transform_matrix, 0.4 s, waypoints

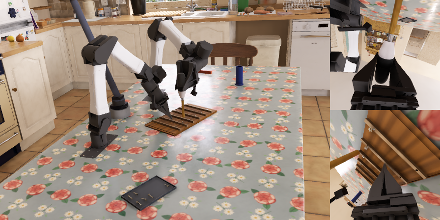R 279 -43 791, 46 19 -87, -79 -36 -50, 0. L 343 -71 940, -29 -94 -17, 96 -29 1, 36. Camera 767 -1321 1389, -34 86 -38, 94 34 -7
right matrix: 0.403 -0.791 0.460 0.279 -0.915 -0.358 0.185 -0.043 0.018 -0.495 -0.869 0.791; gripper: 0.000
left matrix: 0.057 0.956 -0.288 0.343 0.162 -0.293 -0.942 -0.071 -0.985 0.007 -0.171 0.940; gripper: 0.036

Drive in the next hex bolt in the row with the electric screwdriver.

right matrix: 0.406 -0.795 0.451 0.279 -0.914 -0.362 0.185 -0.043 0.017 -0.487 -0.873 0.792
left matrix: 0.059 0.957 -0.284 0.342 0.160 -0.290 -0.943 -0.072 -0.985 0.010 -0.171 0.935; gripper: 0.034
